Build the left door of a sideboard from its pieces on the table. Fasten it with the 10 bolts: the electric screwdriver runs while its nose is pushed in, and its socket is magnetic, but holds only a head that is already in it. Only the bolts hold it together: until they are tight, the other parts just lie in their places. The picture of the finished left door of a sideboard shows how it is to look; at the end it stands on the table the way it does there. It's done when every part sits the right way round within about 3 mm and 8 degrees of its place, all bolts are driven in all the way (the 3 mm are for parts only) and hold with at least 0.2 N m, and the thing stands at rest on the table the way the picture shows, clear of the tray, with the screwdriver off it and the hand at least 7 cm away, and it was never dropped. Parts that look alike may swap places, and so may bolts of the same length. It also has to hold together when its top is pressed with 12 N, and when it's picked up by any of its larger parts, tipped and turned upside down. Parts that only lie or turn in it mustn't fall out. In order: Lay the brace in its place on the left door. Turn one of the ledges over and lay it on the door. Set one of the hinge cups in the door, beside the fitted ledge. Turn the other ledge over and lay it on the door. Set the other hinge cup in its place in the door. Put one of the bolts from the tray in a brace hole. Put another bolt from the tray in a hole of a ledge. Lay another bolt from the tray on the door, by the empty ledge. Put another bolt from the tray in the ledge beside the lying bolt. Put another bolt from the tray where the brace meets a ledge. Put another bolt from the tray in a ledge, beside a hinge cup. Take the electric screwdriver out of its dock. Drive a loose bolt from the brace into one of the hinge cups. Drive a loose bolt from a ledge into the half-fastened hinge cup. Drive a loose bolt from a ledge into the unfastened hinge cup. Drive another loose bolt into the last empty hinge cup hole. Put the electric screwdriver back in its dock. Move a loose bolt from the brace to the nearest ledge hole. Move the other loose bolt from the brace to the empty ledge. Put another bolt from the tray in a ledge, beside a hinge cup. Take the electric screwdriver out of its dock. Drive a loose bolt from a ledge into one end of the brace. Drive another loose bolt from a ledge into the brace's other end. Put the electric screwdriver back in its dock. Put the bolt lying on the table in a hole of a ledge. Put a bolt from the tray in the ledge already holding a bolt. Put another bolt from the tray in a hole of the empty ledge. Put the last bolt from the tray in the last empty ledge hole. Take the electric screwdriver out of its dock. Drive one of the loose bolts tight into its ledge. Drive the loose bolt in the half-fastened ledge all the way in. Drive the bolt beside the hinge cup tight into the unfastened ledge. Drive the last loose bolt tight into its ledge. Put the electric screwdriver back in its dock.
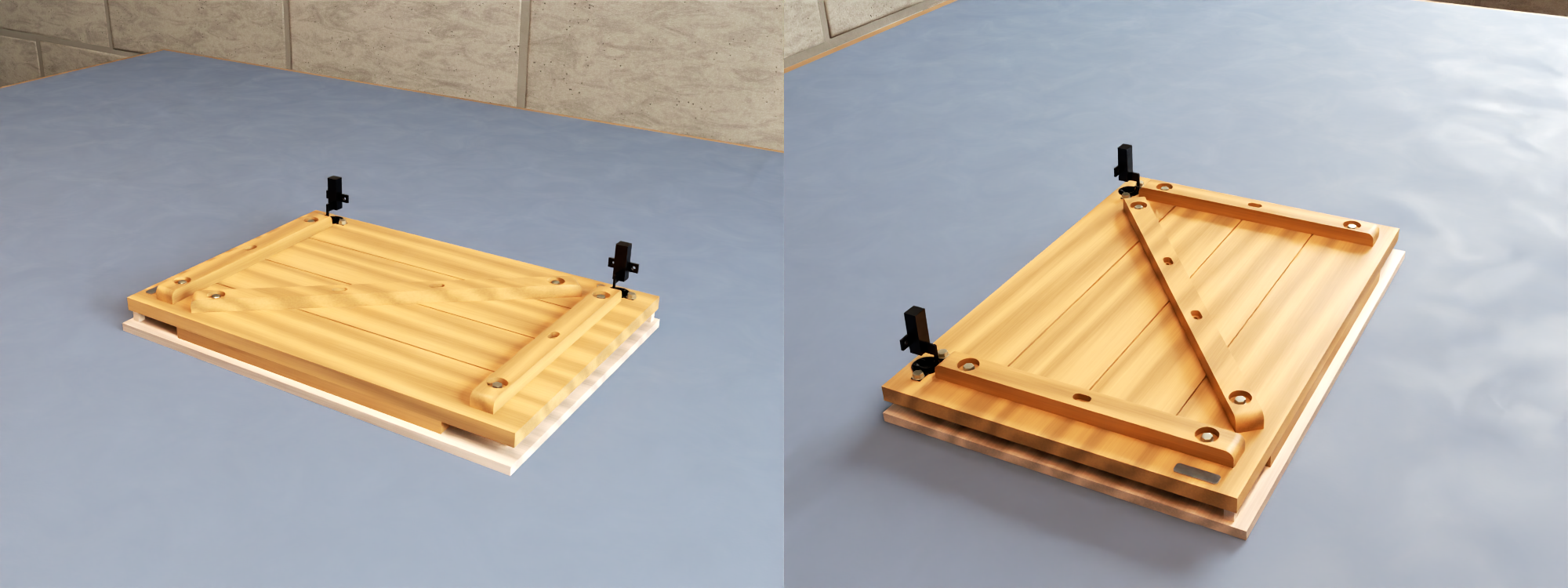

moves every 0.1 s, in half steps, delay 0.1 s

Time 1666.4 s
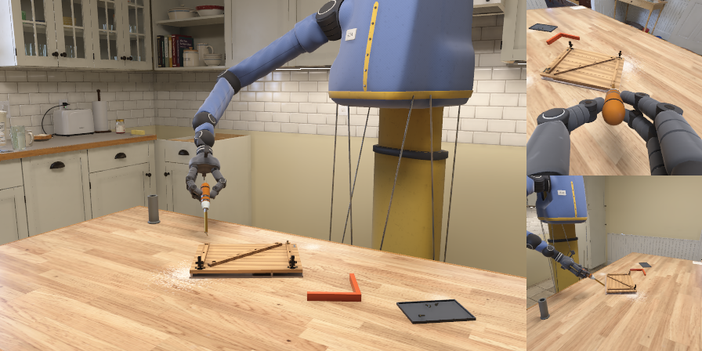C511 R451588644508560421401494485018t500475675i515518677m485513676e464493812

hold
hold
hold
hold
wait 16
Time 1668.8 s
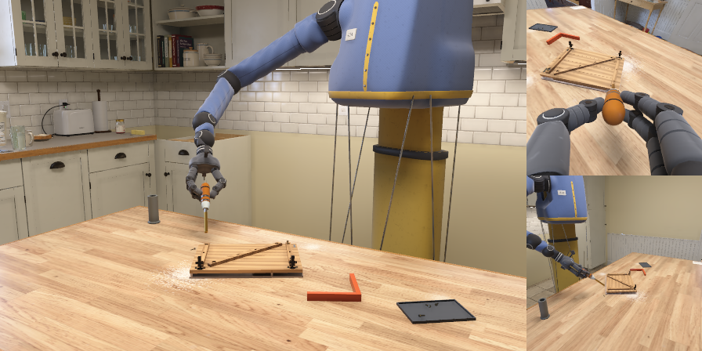C511 R451588644508560421401494485018t500475675i515518677m485513676e464493812

hold
hold
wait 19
R502494494502500501500
R502488481505498504500
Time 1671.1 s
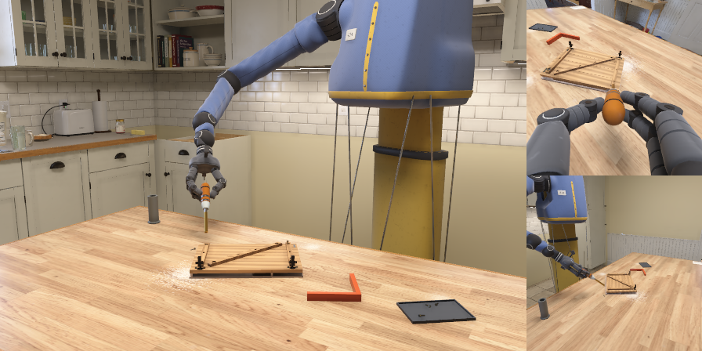C511 R451588644508561421401494485018t500475675i515518677m485513676e464493812

R503480461511496506500
R504474441515494510500e464486433
R506470425520490511500
R509468419523488513500
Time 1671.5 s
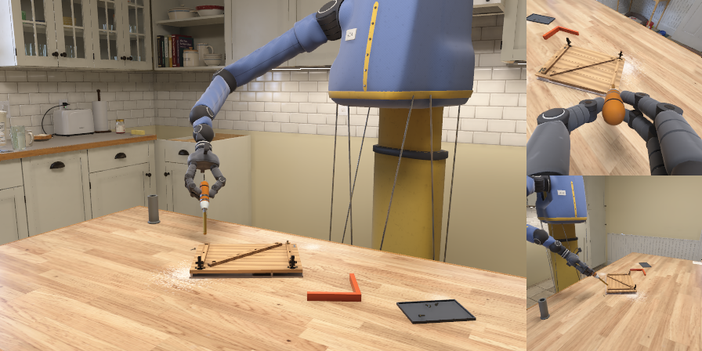C511 R452584635508568427402490481018t500475675i515518677m485513676e459492803

R511468416523488513500
R509468412524488512500m500493497
R506470413524488512500e462468362
R505476414524486512500
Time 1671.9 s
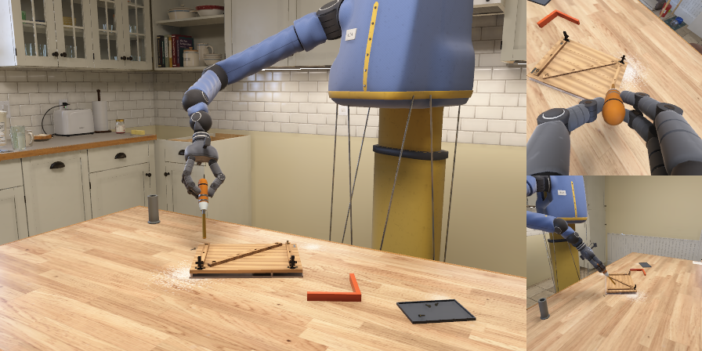C511 R453579616507580440406486470018t500475675i515518677m485513676e451489778

R506478413524486512500
R510474411524486512500e489458345
R512474412525486510500
R509476415525486510500
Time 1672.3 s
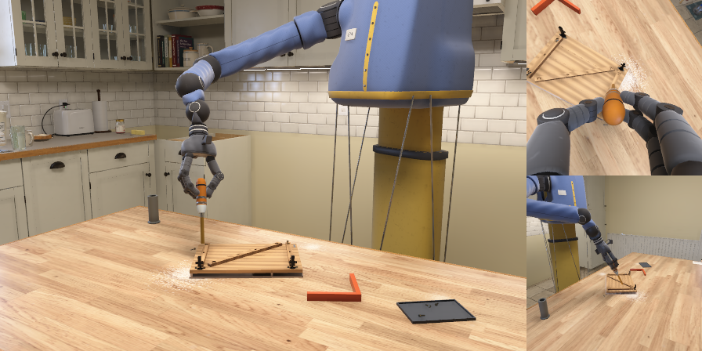C511 R454575597506589455411485457018t500475675i515518677m485513676e446481747

R509480428522486508500
R507482447516490505500e514464393
R505488463509494505500
R504494467
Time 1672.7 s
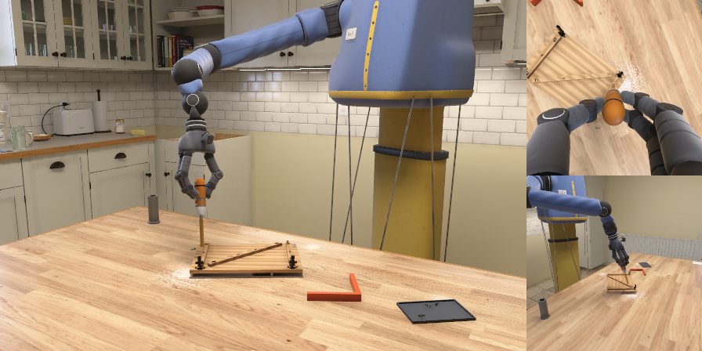C511 R455572583506595469416488447018t500475675i515518677m485513676e448472719

R504504475502500501500
R505510484
R503512493
hold
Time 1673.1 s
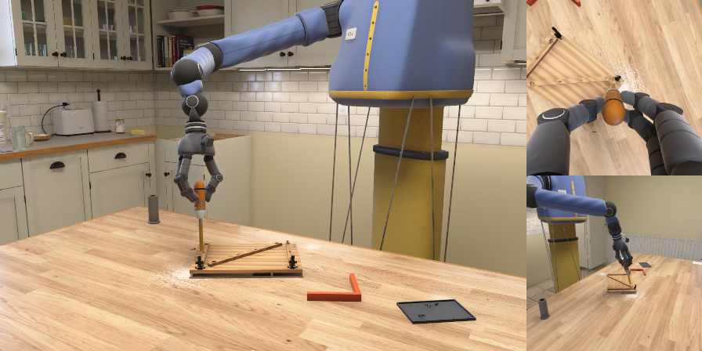C511 R455574579505595470416488447018t500475675i515518677m485513676e450471711

hold
hold
hold
hold
hold
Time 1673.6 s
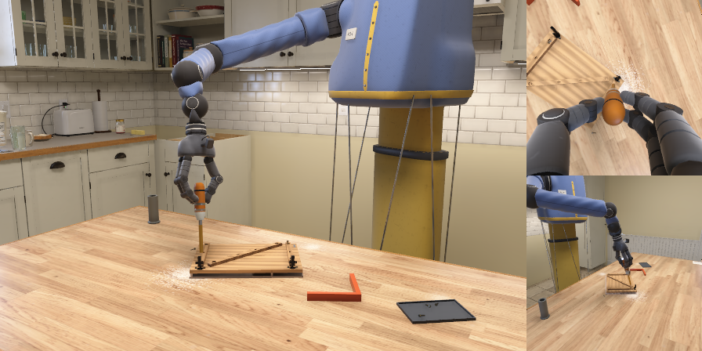C511 R455575579505595470416488447018t500475675i515518677m485513676e450472711

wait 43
Rt500520492
hold
hold
hold
hold
hold
hold
hold
hold
hold
hold
hold
hold
hold
hold
hold
hold
hold
hold
hold
hold
hold
hold
hold
hold
hold
hold
hold
hold
hold
hold
hold
hold
hold
hold
hold
hold
hold
Rm500494498
hold
hold
hold
hold
hold
hold
R502498501
R500506503
R501508506
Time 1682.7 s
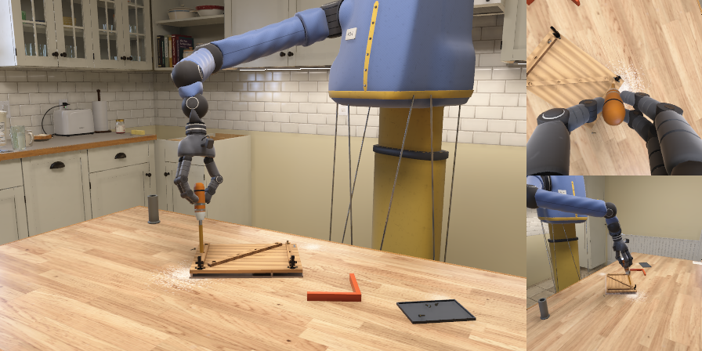C511 R455575579505595470416488447018t500475675i515518677m485513676e450472711

R502504504
hold
hold
hold
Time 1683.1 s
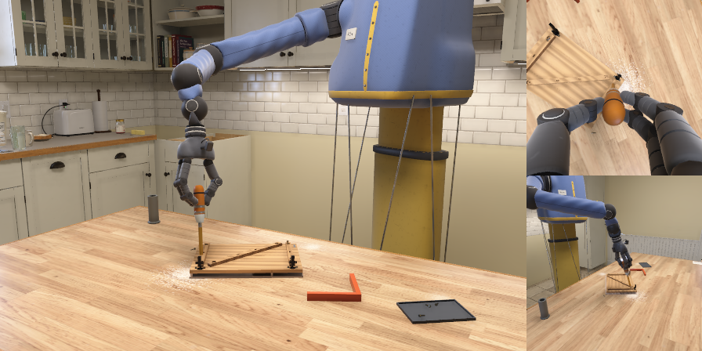C511 R455577580505595470416488447018t500475675i515518677m485513676e451473711

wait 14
Rm500493497
hold
hold
Ri500478490m500493498
hold
hold
hold
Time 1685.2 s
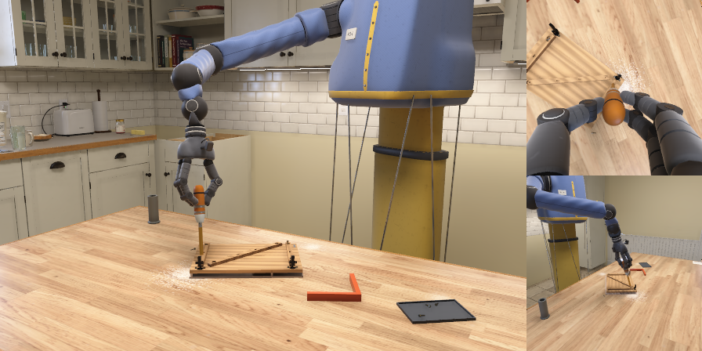C511 R455577580505595470416488447018t500475675i515518677m485513676e451473711

Rm500493497
hold
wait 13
R503500497
R503504497
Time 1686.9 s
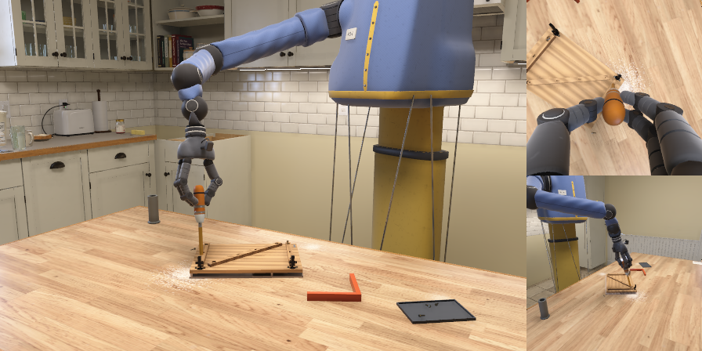C511 R455577580505595470416488447018t500475675i515518677m485513676e451473711

R503504497
R501502498
R501502498
R503502500
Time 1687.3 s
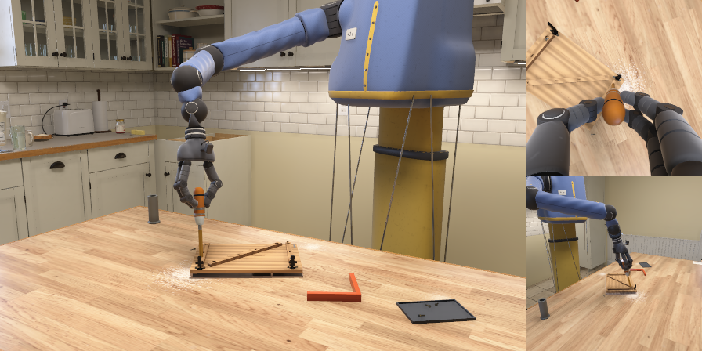C511 R454578579505595470416488447018t500475675i515518677m485513676e451474711

R504502498
R503500497
R501500498
R503500500
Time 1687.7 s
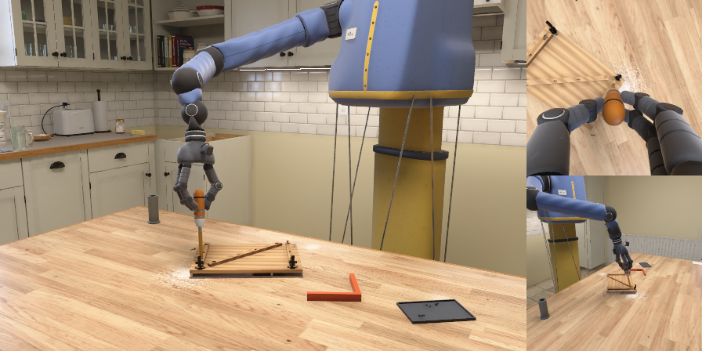C511 R454580579505595470416488447018t500475675i515518677m485513676e452475710

R504500501
R504498498
hold
hold
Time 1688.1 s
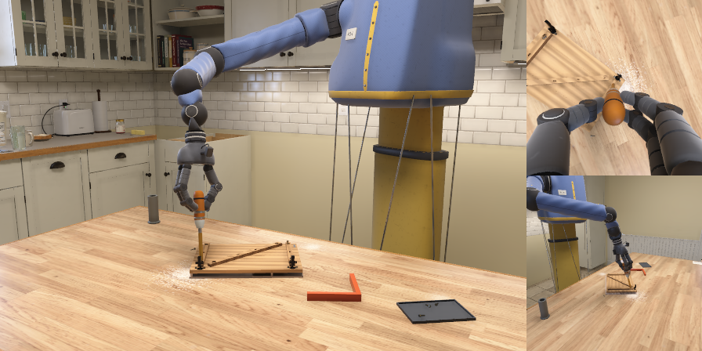C511 R454580579505595470416488447018t500475675i515518677m485513676e452475710

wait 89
Rm500492497
hold
hold
hold
hold
hold
hold
hold
hold
hold
hold
hold
hold
hold
hold
hold
hold
hold
hold
hold
hold
hold
hold
hold
hold
hold
R503490503
R502482504
R501476506e494486501
R502474504
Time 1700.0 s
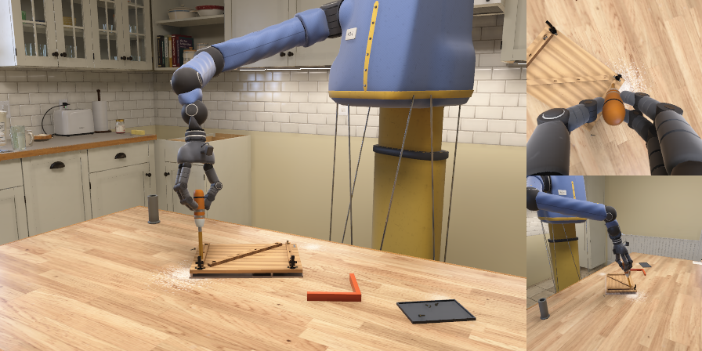C511 R454579579505595470416488447018t500475675i515518677m485513676e451475711

R502466501
R503460503
R502460501
R501468498
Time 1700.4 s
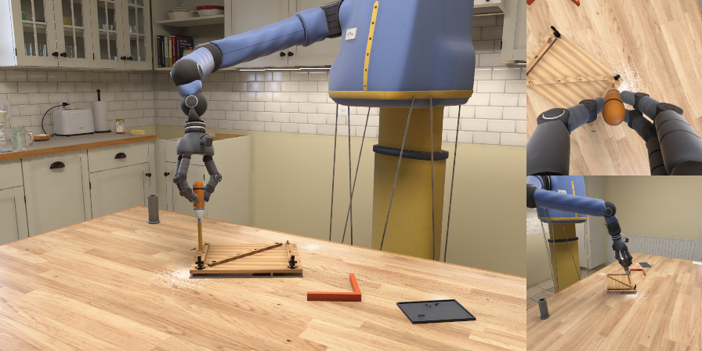C511 R454572580505595470416487447018t500475675i515518677m485513676e450471712

R503480497
hold
hold
hold
